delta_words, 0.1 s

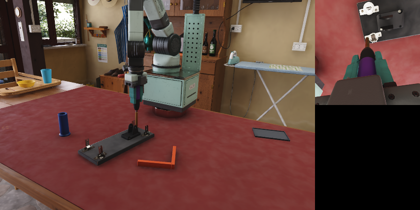R -88 323 997, 0 100 0, -64 0 -77, 30. Camera 1240, 1 33 94, 100 -2 0

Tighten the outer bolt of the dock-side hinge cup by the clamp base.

R down 2 near 1 tipaway 0 close 29
